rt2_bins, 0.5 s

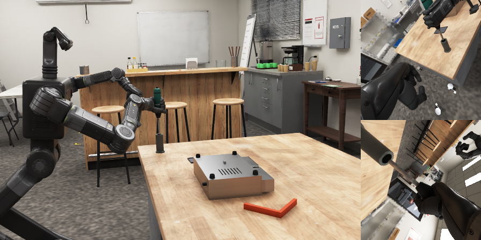R 583 166 990, 100 -1 -9, -1 99 -16, 0, tips 37 65 102, 20 34 73, 5 33 72, -9 28 69, -21 28 68. L 420 434 964, 0 -1 -100, -87 49 0, 4, tips 17 -33 107, 18 -61 108, 6 -43 74, -10 -40 66, -21 -39 59. Base. Camera 309 -1813 1303, 16 97 -19, 98 -17 -4

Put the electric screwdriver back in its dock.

0 129 128 81 128 128 128 255 128 128 128 128 128 128 129 128 128 128 128 128 128 128 128 128 128 128 128 128 128 245 128 128 128 128 128 128 128 128 128 128 128 128 128 128 128 128 128 128
